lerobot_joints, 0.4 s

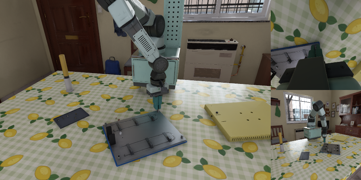R joints 19 60 37 142 67 -35 82, 265 49 801, 0 0 -100, -60 80 0, 6. Camera 1001 154 1282, -85 -25 -46, -26 96 -4
{"j1.pos": 19.3, "j2.pos": 59.7, "j3.pos": 37.2, "j4.pos": 141.5, "j5.pos": 66.7, "j6.pos": -34.6, "j7.pos": 82.2, "grip.pos": 7}

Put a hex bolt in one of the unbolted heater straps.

{"j1.pos": 19.3, "j2.pos": 59.7, "j3.pos": 37.2, "j4.pos": 141.5, "j5.pos": 66.7, "j6.pos": -34.6, "j7.pos": 82.2, "grip.pos": 3}
